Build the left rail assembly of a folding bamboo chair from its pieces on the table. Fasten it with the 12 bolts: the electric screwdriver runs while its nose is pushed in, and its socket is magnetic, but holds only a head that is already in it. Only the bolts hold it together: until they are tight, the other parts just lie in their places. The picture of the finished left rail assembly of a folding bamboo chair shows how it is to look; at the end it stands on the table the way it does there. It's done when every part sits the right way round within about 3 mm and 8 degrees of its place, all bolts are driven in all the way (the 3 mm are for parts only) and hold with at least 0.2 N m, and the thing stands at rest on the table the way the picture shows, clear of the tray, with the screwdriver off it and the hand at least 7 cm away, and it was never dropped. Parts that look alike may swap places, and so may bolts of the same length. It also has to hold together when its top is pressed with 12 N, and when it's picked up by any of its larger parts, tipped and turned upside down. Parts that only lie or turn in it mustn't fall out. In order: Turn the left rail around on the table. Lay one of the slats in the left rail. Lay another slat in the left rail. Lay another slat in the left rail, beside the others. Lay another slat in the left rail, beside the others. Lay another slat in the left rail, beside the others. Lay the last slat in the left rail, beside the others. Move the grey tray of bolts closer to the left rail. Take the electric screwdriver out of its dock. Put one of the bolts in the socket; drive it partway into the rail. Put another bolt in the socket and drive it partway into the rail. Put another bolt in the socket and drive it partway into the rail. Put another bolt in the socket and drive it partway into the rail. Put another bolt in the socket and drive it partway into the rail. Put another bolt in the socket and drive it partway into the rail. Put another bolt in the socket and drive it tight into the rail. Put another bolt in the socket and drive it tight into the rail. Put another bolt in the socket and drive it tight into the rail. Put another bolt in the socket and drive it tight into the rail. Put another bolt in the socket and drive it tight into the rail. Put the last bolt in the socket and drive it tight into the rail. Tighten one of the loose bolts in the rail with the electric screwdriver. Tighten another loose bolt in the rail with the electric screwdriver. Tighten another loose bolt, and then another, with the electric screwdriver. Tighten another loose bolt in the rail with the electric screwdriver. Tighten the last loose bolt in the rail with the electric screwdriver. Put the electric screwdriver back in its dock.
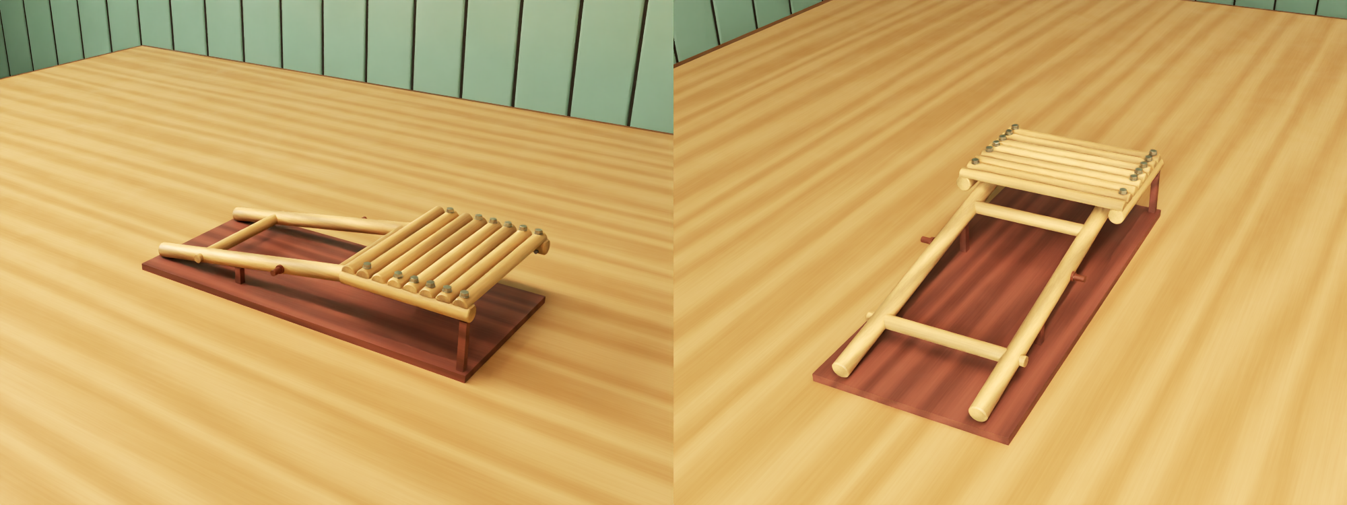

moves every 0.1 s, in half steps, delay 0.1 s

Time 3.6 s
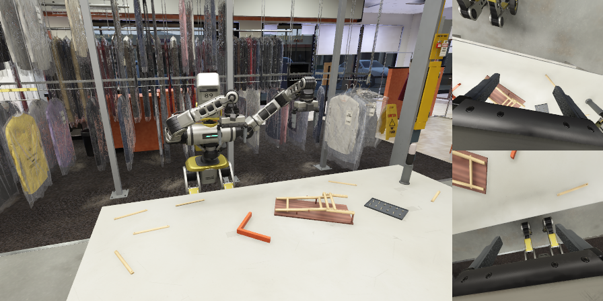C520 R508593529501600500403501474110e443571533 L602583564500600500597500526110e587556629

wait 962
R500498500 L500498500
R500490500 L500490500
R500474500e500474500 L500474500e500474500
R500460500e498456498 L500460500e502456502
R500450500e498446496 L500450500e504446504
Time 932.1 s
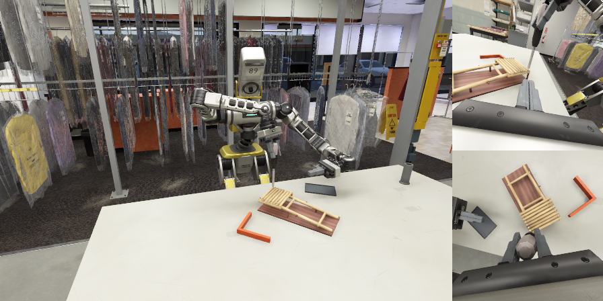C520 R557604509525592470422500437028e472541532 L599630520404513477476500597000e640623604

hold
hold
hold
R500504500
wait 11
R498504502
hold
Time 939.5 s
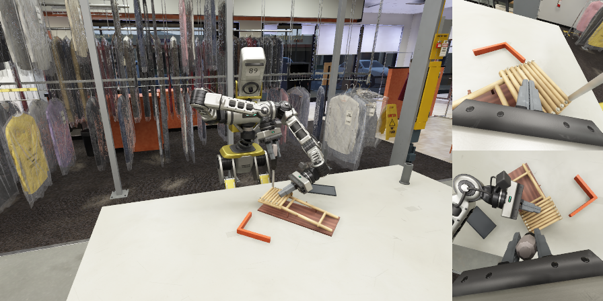C520 R557605510525592470422501437028e472541531 L558641489414546478476501597000e618616572

hold
R500508500
hold
hold
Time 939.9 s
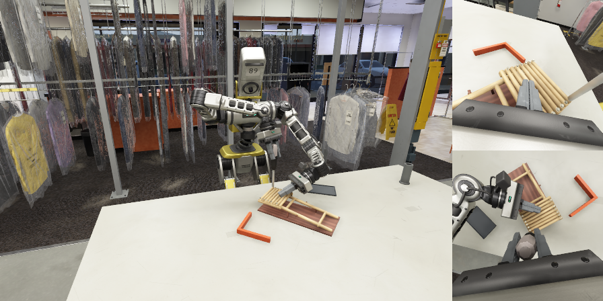C520 R557606510525592470422501437028e472542531 L558641489414546478476501597000e618616572

hold
hold
hold
hold
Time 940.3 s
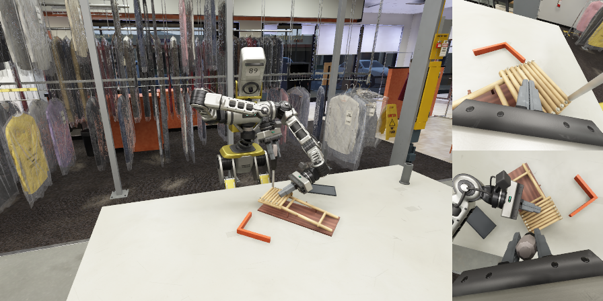C520 R557606510525592470422501437028e472542531 L558641489414546478476501597000e618616572

R500508500
hold
R498508500
hold
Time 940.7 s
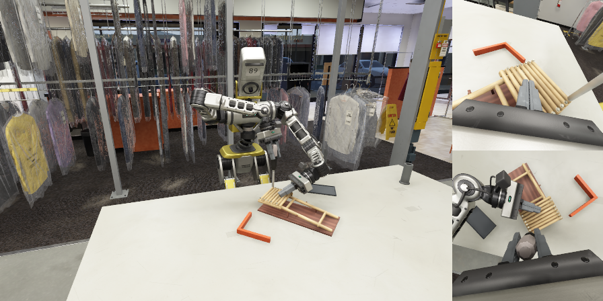C520 R557606510525592469422501437028e472542531 L558641489414546478476501597000e618616572

hold
R500508498
hold
hold
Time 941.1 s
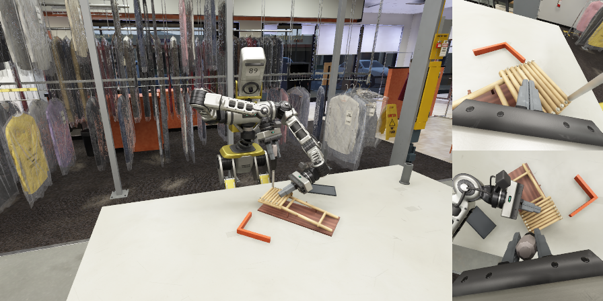C520 R557606510526592469422501437028e472542531 L558641489414546478476501597000e618616572

hold
hold
hold
hold
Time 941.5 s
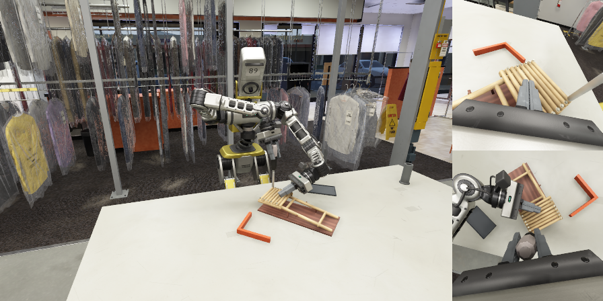C520 R557606510526592470422501437028e472542531 L558641489414546478476501597000e618616572

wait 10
R500502500
R500498500
R500492498
R500482498
R500468498
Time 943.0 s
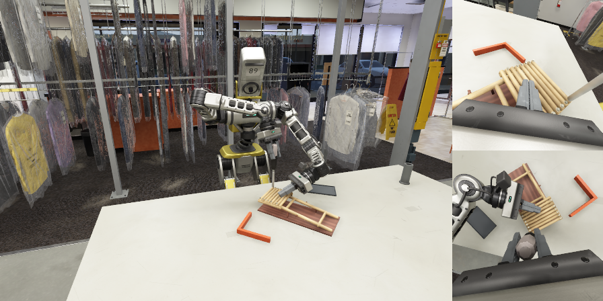C520 R557605510525592470422501437028e472541532 L558641489414546478476501597000e618616572

R494462488
R486466474
R470476456e476498504
R458488438
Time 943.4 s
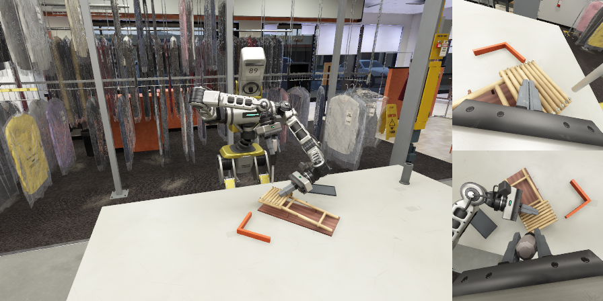C520 R554598506525592470422501437028e469540533 L558641489414546478476501597000e618616572

R450496426
R446500424
R450504434
R460510448e482514500
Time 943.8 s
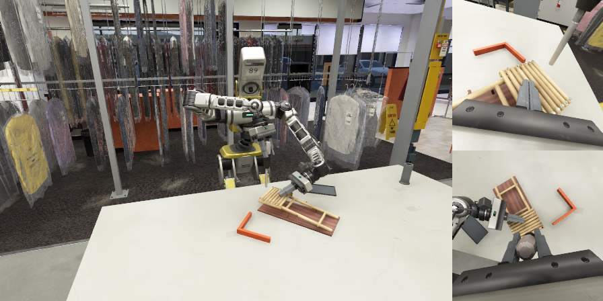C520 R545597492525592470422501437028e463544532 L558641489414546478476501597000e618616572

R476512466
R488510482
R496508494
hold
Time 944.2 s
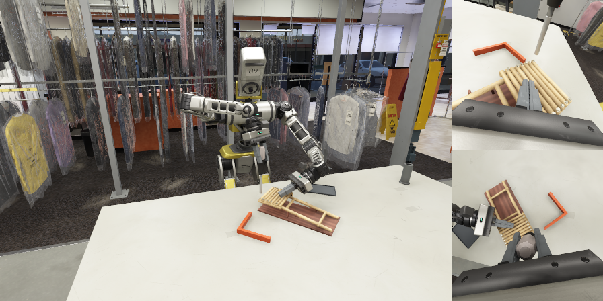C520 R538600483525592470422501437028e460547532 L558641489414546478476501597000e618616572

R500500500
hold
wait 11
R500504500
R500508500
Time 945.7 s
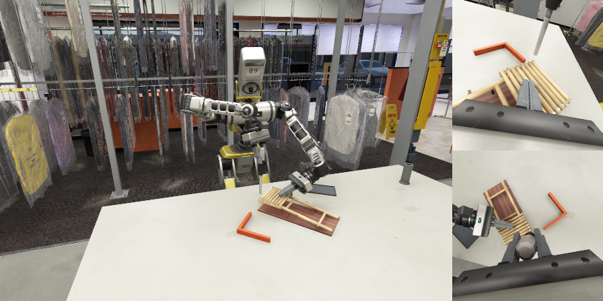C520 R538600483525592470422501437028e460547532 L558641489414546478476501597000e618616572

R500514500
R500518502
R500514500
R500508500
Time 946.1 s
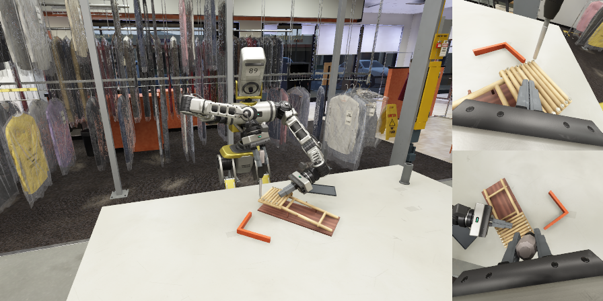C520 R538603484525592470422501437028e460548531 L558641489414546478476501597000e618616572

R500506500
R500506500
R500504500
R500504500
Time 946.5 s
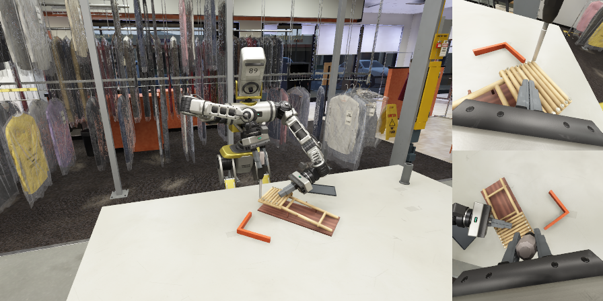C520 R538604484525592470422500437028e460549531 L558641489414546478476501597000e618616572

hold
hold
hold
hold
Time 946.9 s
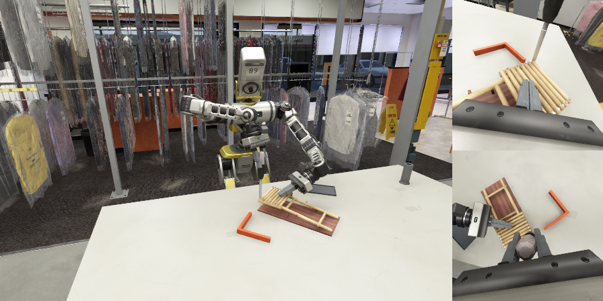C520 R538604484525592469422500437028e460549531 L558641489414546478476501597000e618616572

hold
hold
hold
hold
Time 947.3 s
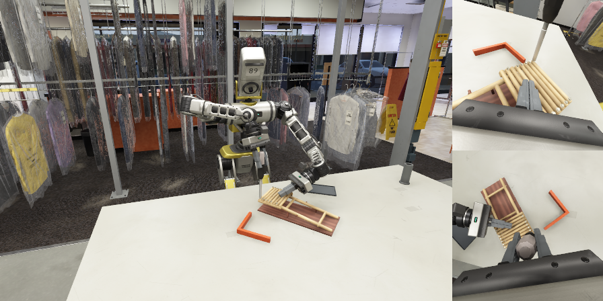C520 R538604484525592469422500437028e460549531 L558641489414546478476501597000e618616572

hold
R500506500
R502508500
R502510498
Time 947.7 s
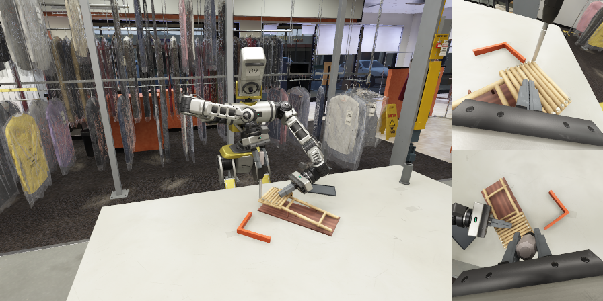C520 R538604484525592469422500437028e460549531 L558641489414546478476501597000e618616572

hold
R500510498
hold
hold
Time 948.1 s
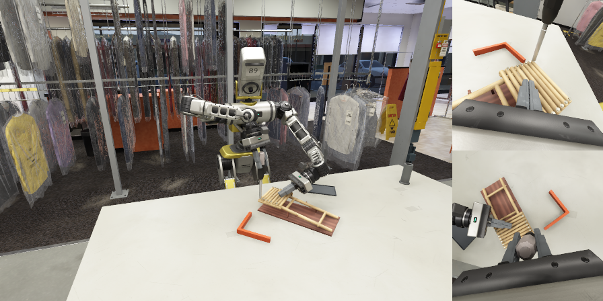C520 R539605484525592470422500437028e460549531 L558641489414546478476501597000e618616572

hold
hold
hold
hold
